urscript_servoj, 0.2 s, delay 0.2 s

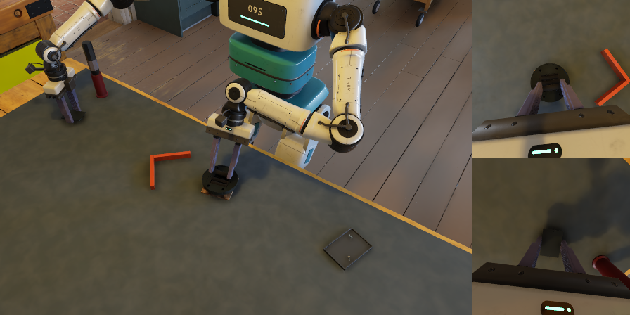R joints 88 52 -121 47 -67 65 54, 524 -536 15, 0 0 -100, -89 -45 0, 48. L joints 55 31 -74 118 -139 97 97, 439 97 60, 36 1 -93, 32 -94 11, 47. Torso joints 346. Base. Camera 1030 609 930, -55 -42 -72, -61 79 0
servoj([1.5311, 0.9038, -2.1177, 0.8223, -1.1674, 1.1423, 0.9377]) # right
rq_move(160) # right
servoj([0.9622, 0.5384, -1.2940, 2.0579, -2.4197, 1.6915, 1.6882]) # left
rq_move(161) # left
set_torso([0.346])
set_base([0.000, 0.000, 0.0000])

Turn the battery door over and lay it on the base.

rq_move(180) # right
servoj([0.9510, 0.5469, -1.3015, 2.0549, -2.4323, 1.6755, 1.6855]) # left
rq_move(180) # left
set_base([0.000, 0.000, 0.0002])
